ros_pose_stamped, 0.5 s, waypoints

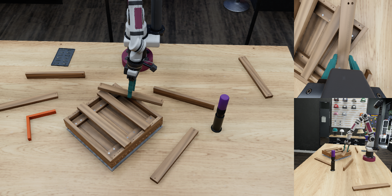R 327 -3 102, 16 -14 -98, -96 19 -18, 37. Camera 1241 123 1080, -67 -4 -74, -5 100 -1
pose: {position: {x: 0.3268, y: -0.0028, z: 0.1022}, orientation: {x: -0.627, y: 0.772, z: -0.104, w: 0.018}}
gripper: {position: 0.0372}

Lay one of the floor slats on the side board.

pose: {position: {x: 0.3166, y: -0.0212, z: 0.1461}, orientation: {x: -0.516, y: 0.855, z: -0.025, w: -0.036}}
gripper: {position: 0.0004}
